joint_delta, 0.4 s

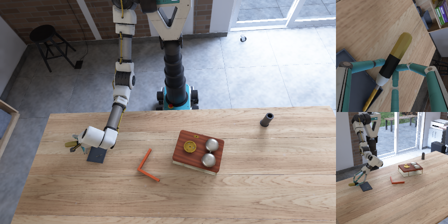R joints 37 7 2 59 -35 -103 151, 561 -518 815, -22 -60 -77, -91 -16 39, 19, tips 0 -23 198, 4 12 195, -4 12 195. Torso joints 398. Base. Camera 951 65 1808, -49 -9 -86, -2 100 -9

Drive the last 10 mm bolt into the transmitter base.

R511481520486475493513501t500532488i479478487m520478487 B500500500
